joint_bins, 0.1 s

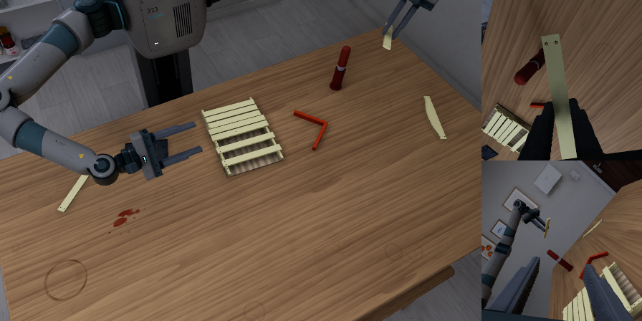R joints 91 56 -104 99 8 48 132, 601 -121 240, 0 100 -3, 51 -3 -86, 66. L joints 127 70 -111 63 -64 110 129, 526 622 295, 0 -36 -93, 75 61 -24, 23. Torso joints 579. Base. Camera 1269 -336 1133, -50 27 -82, 46 89 2

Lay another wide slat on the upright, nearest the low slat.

128 128 128 128 128 127 128 131 129 126 128 131 140 127 139 38 128 128 128 128
